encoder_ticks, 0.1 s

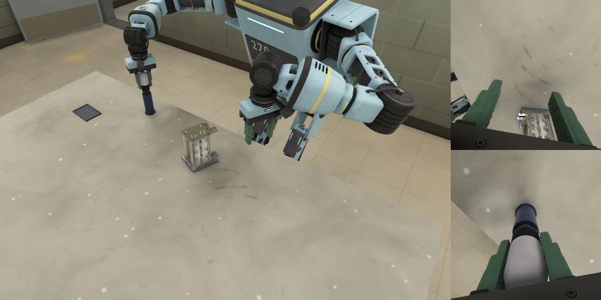R joints 97 68 -86 107 -97 83 -39, 454 -381 146, 0 1 -100, 98 -22 0, 36. L joints 102 57 -69 115 -89 104 133, 440 279 272, 0 -1 -100, 97 -24 0, 60. Torso joints 452. Base. Camera 964 744 853, -48 -56 -67, -76 65 0
3155,2823,1071,3261,940,2990,1610,36,3203,2695,1262,3355,1034,3228,3565,60,452,0,0,2048

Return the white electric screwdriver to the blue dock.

3156,2825,1073,3263,942,2991,1609,26,3203,2696,1262,3355,1034,3228,3565,60,452,0,0,2048
